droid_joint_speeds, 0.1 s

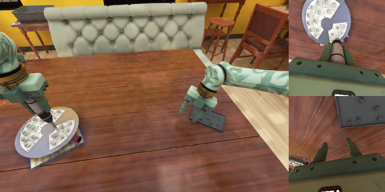R joints 90 51 -100 87 -95 77 41, 511 -249 811, -12 36 -93, -57 -79 -23, 56. L joints 110 54 -100 103 128 -105 -98, 505 279 952, 0 0 -100, 0 -100 0, 32. Torso joints 266. Base. Head -8 46. Camera 177 -11 1302, 69 -10 -72, -14 -99 0

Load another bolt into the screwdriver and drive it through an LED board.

[0.11, 0.35, -0.10, 0.12, -0.57, -0.03, 1.77, 0.49, 0.00, 0.00, 0.00, 0.00, 0.00, 0.00, 0.00, 0.80, 0.000, 0.000, 0.000, 0.00, 0.00, 0.00]
